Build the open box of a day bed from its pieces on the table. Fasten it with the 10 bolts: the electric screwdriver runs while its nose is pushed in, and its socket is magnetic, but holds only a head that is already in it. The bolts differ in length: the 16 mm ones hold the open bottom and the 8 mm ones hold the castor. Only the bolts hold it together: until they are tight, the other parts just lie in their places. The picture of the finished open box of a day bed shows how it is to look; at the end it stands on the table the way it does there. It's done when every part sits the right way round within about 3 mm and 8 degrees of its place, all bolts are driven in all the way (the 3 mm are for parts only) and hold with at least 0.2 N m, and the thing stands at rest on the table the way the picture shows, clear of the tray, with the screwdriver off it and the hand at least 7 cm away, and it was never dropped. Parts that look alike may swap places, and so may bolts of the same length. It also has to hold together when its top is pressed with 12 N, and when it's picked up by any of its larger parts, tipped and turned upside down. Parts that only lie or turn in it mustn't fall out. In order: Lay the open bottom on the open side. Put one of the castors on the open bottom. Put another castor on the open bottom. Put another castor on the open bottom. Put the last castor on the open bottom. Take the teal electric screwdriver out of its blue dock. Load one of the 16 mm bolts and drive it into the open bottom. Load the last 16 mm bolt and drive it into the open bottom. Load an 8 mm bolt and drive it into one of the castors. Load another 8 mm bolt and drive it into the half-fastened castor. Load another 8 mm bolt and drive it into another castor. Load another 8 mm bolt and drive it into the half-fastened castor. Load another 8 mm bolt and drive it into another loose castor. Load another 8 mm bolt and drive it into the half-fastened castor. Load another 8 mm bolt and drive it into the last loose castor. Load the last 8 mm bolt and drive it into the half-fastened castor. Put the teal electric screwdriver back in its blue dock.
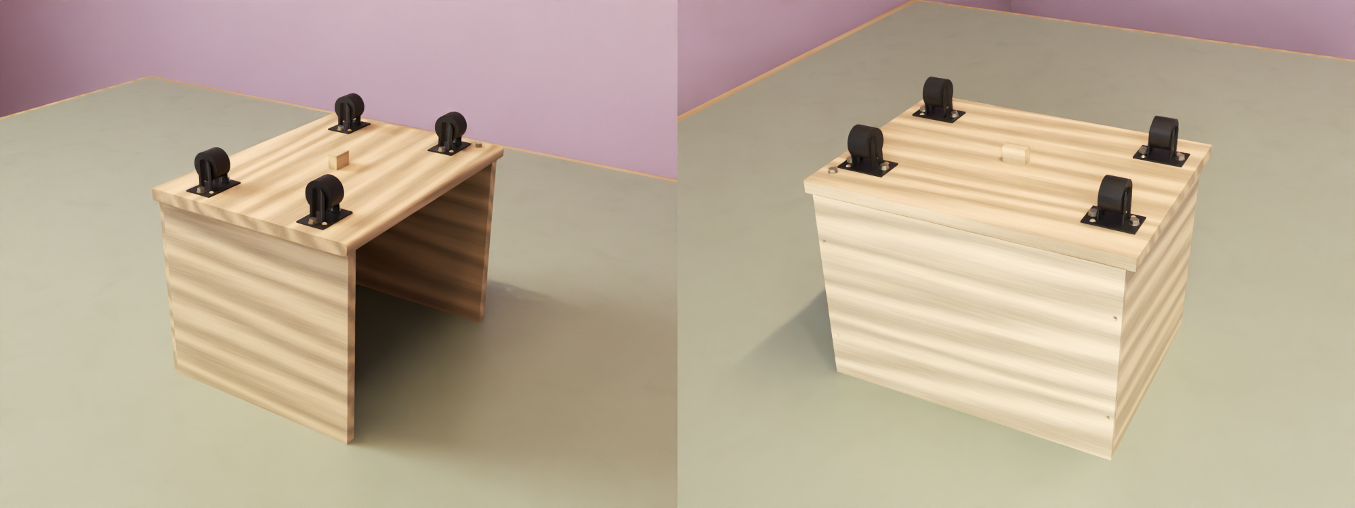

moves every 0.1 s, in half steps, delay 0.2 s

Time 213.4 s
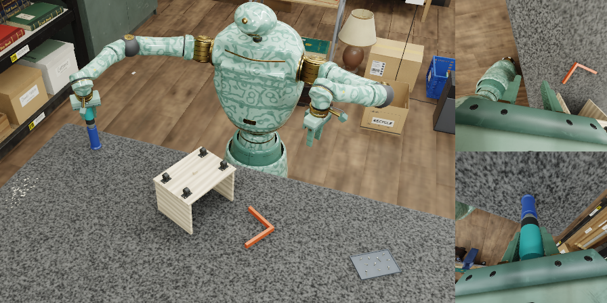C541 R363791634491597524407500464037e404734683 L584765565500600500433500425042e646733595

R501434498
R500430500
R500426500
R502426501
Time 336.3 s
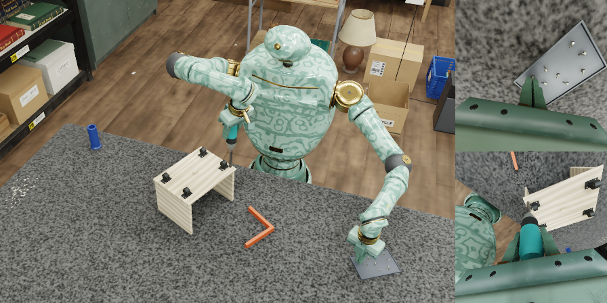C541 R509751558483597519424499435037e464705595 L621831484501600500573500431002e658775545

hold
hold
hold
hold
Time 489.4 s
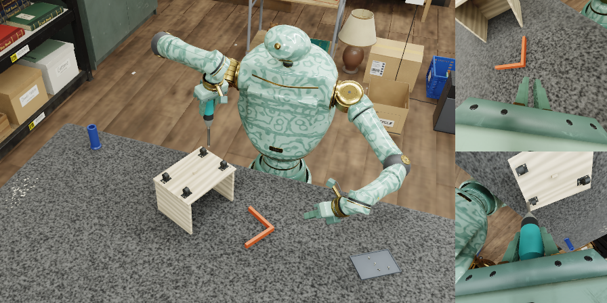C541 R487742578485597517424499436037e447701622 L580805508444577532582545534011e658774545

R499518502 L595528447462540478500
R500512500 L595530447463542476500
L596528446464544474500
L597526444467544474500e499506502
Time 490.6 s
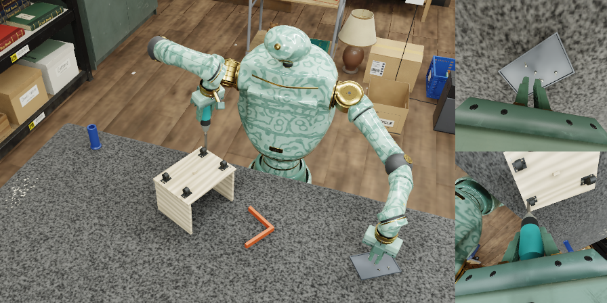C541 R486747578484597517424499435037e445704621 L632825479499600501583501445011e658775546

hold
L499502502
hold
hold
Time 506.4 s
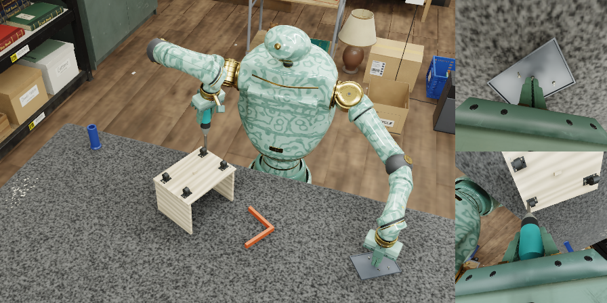C541 R486751578484597517424499435037e444706621 L635831481500600500584500445002e660777548

hold
R499510502
R499510502
hold
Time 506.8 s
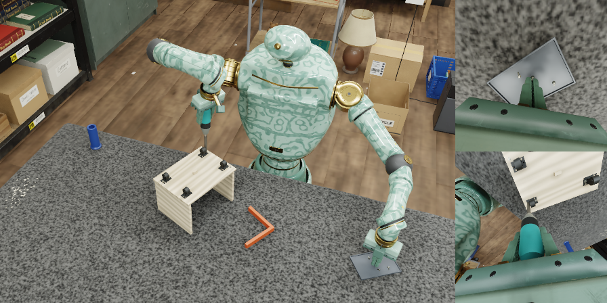C541 R486751578484597517424499435037e444706621 L635831481500600500584500445002e660777548

R500510500
hold
hold
hold
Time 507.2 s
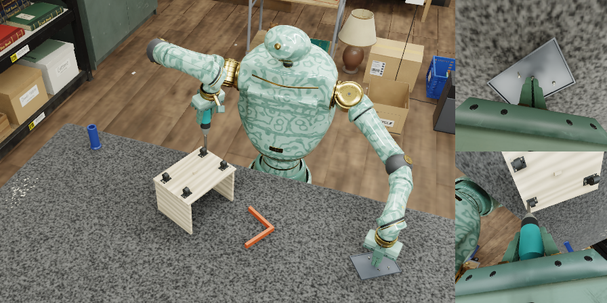C541 R486751578484597517424499435037e444706621 L635831481500600500584500445002e660777548

hold
hold
hold
hold
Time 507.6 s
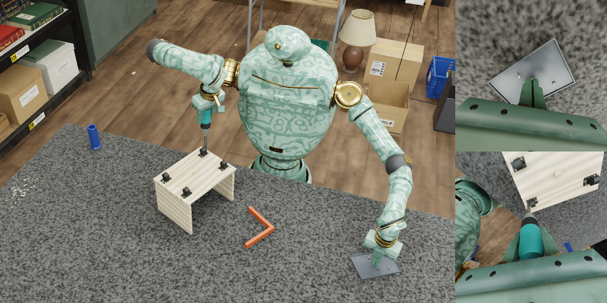C541 R486751578484597517424499435037e444706621 L635831481500600500584500445002e660777548

hold
hold
R500510500
hold
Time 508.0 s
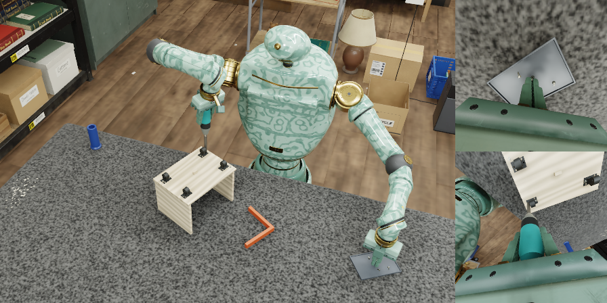C541 R486751578484597517424499435037e444706621 L635831481500600500584500445002e660777548

hold
hold
hold
hold
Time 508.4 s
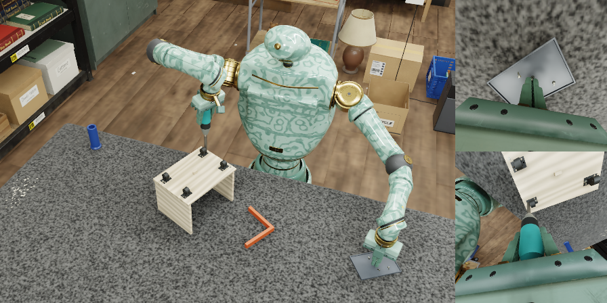C541 R486751578484597517424499435037e444706620 L635831481500600500584500445002e660777548

R499510502
hold
hold
R500510500
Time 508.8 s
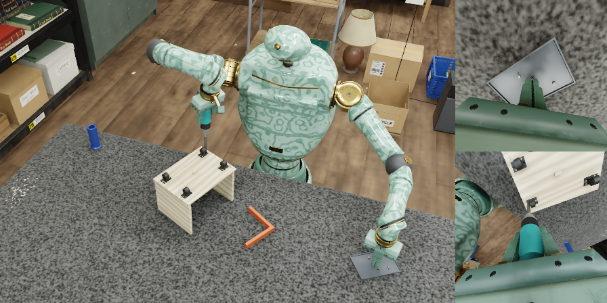C541 R486752578484597517424499435037e444706621 L635831481500600500584500445002e660777548

hold
hold
hold
hold
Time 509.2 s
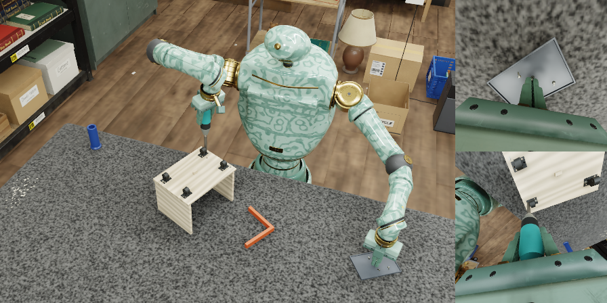C541 R486752578484597517424499434037e444706620 L635831481500600500584500445002e660777548

hold
hold
hold
hold
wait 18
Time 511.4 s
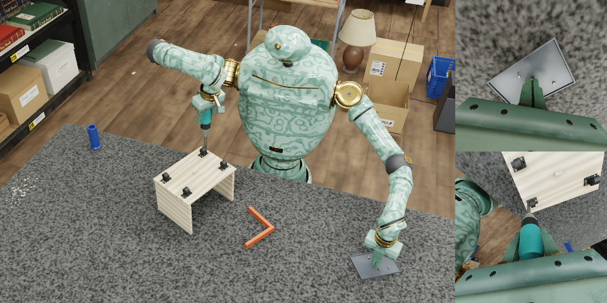C541 R486752578484597517424499435037e444706620 L635831481500600500584500445002e660777548

hold
hold
hold
hold
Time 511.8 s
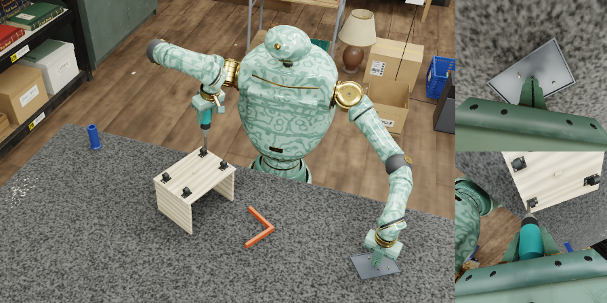C541 R486752578484597517424499435037e444706620 L635831481500600500584500445002e660777548

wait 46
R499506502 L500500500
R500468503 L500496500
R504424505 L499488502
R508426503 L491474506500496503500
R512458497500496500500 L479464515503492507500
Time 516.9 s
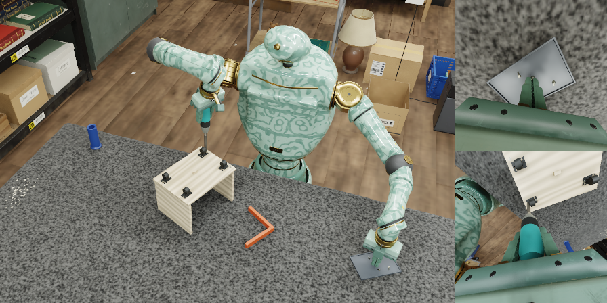C541 R486747578484597517424500435037e445705621 L634830481501600500584500445002e661777548

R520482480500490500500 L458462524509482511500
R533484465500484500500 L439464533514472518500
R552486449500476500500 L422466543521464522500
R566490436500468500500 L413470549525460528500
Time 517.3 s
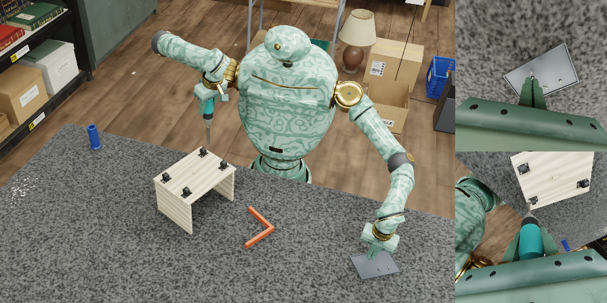C541 R489739576484597517427500431037e449698621 L628823484494600503588506454002e662775548

R570496430500464500500 L405470553527458527500
R573498427497464500500 L403468553530458527500e492504497
R573498429497464500500 L403468553533460526500
R573498429498462499500 L403468553536460526500
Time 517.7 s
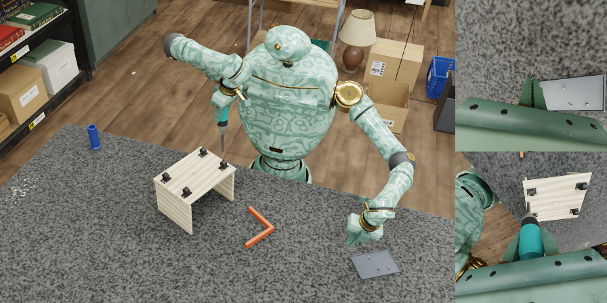C541 R504737560480597513448500415037e465693605 L607816495472595517595530488002e661773547

R571500428498462499500 L404468554538460522500
R569500429498464499500 L403466553539462521500
R560502440498470499500 L403466553540464519500
R548504453497478500500 L403466553543466519500
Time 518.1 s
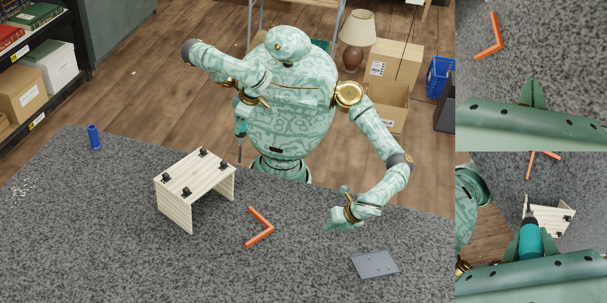C541 R519737545478597507472500404037e482693594 L586809506451582529587543524002e659774546

R531506471497486500500 L403464556546468518500e476526500
R517508483498492499500 L404464554547468517500
R507506493 L405464553548470515500
R503504500 L407464551548474515500
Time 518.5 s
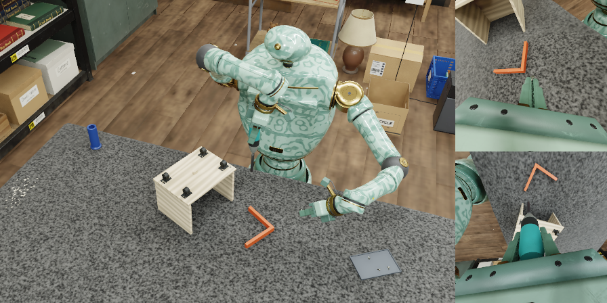C541 R527739538477597504483500401037e491695589 L566802517434565539572540557002e654779545

L407462554551476515500
L409462551551478512500
L411460549549482511500
L417462544546486511500
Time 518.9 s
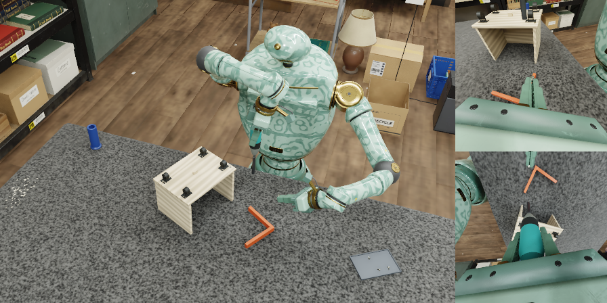C541 R527740538477597503484500401037e491695589 L547794528422543546557520579002e648784545

L429466537536488508500e459528505
L445470529525492506500
L465476522
L481484513503498502500
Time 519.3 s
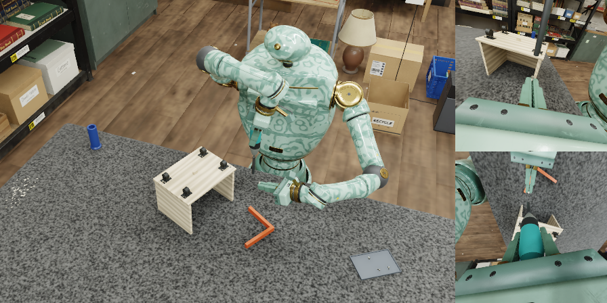C541 R527740538477597503484500401037e491695589 L532787535416526548550501586002e639788545

L491492506
hold
hold
hold
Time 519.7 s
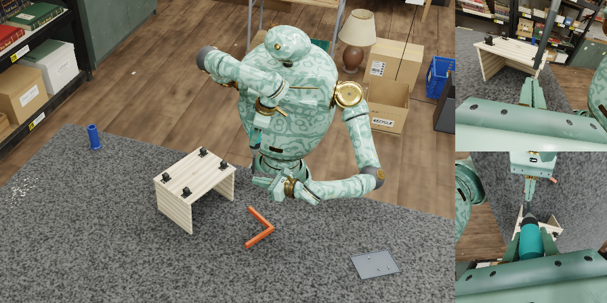C541 R527740538477597503484500401037e491695589 L529785537416524548549500587002e638789545

hold
hold
hold
hold
hold
L500498503
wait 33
R502500501
R503504500
R503508500
R503512500
R502512501
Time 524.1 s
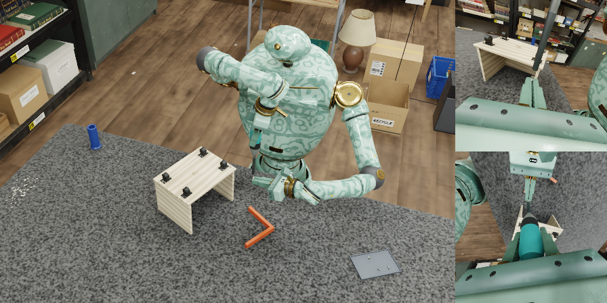C541 R527741538477597503484500401037e491696588 L529785537416524548549500587002e638789545

R502510501
R502506501
R500502500
hold
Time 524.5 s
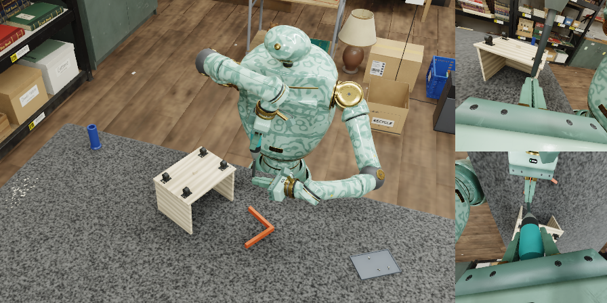C541 R528744537477597503484500401037e490697587 L529785537416524548549500587002e638789545

R502498504
R502498504499500502500
R499498504
R496498502
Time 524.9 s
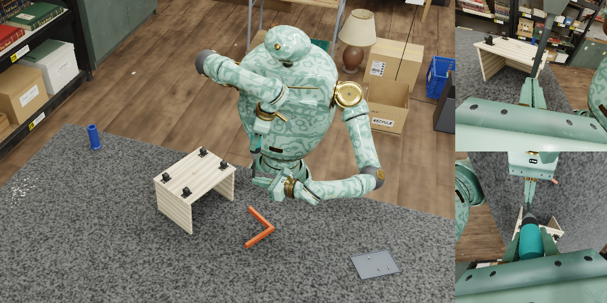C541 R528744537478597504483500401037e490697587 L529785537416524548549500587002e638789545

R498500499
R501500498
R505498504
R505498506499508502500
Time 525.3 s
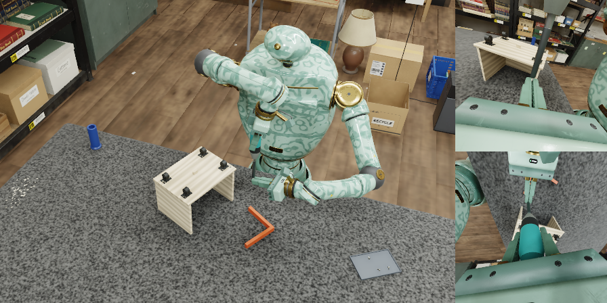C541 R527744537478597504484500401037e490698587 L529785537416524548549500587002e638789545

R501498506500526500500 L502496501502500501500
R499500504500542500500e503512490
R499500504500554500500
R501498506500562500500
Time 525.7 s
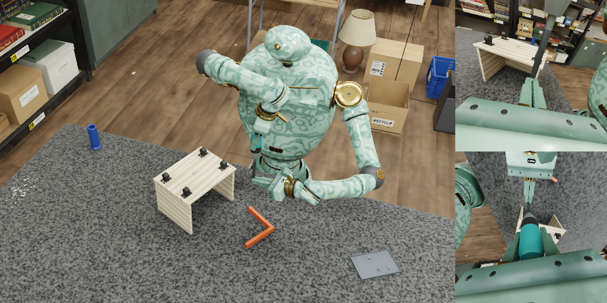C541 R528744538478597506472499404037e491698586 L529785537416524548549500587002e638789545

R503498507500566500500
R505498506502570501500
R504498505502572501500
R505498504500572500500
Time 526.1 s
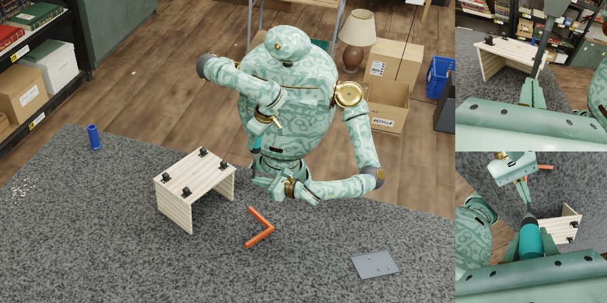C541 R528745538483597515432500426037e491701584 L529785537416524548549500587002e638789545

R505498504500572500500
R505498504500568500500
R505498504500562500500
R505498504500556500500
